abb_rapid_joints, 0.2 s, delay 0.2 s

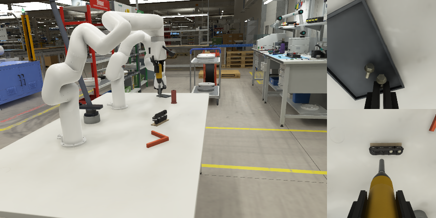R joints 163 -31 -98 87 -31 89 -92, 439 38 329, 0 0 -100, -39 -92 0, 35. L joints -1 26 -54 136 21 26 -124, 285 726 37, -12 17 -98, -82 -58 -1, 4. Camera 764 -1432 507, -20 94 -27, 98 19 -4
T_ROB_R: MoveAbsJ [162.9,-30.6,-97.6,87.0,-30.5,88.6,-92.4], vmax, fine, tool0;
T_ROB_R: g_MoveTo 35.0;
T_ROB_L: MoveAbsJ [-0.8,26.2,-53.5,135.5,21.2,26.2,-124.2], vmax, fine, tool0;
T_ROB_L: g_MoveTo 3.8;

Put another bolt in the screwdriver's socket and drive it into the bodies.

T_ROB_R: MoveAbsJ [162.9,-30.6,-97.6,86.9,-30.5,88.7,-92.4], vmax, fine, tool0;
T_ROB_R: g_MoveTo 0.4;
T_ROB_L: MoveAbsJ [16.4,16.2,-71.0,135.2,8.7,38.7,-117.4], vmax, fine, tool0;
T_ROB_L: g_MoveTo 0.0;
